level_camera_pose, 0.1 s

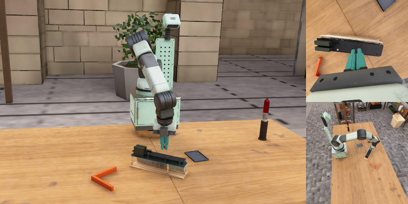R 67 565 1361, 4 97 22, 99 0 -14, 6. Camera 693, 1 26 97, 100 -3 0
R517641590504597522599500486006

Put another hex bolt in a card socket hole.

R516641585509594532596499473000
